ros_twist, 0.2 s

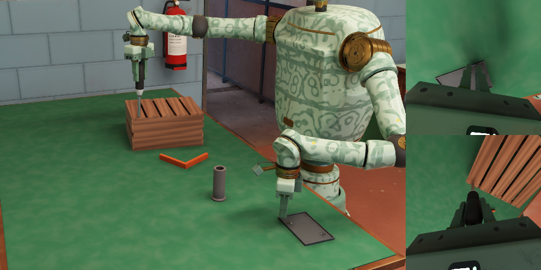R 586 -339 297, 1 0 -100, -87 -50 -1, 31. L 371 318 40, 0 0 -100, -62 -78 0, 11. Base. Camera 1082 1272 741, -39 -84 -37, -91 42 2

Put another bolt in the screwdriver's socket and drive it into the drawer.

right_twist: {linear: {x: 0.001, y: 0.001, z: -0.006}, angular: {x: 0.00, y: 0.00, z: 0.00}}
right_gripper: {position: 0.000}
left_twist: {linear: {x: 0.000, y: 0.000, z: 0.000}, angular: {x: 0.00, y: 0.00, z: 0.00}}
left_gripper: {position: 0.011}
cmd_vel: {linear: {x: 0.000, y: 0.000}, angular: {z: 0.00}}
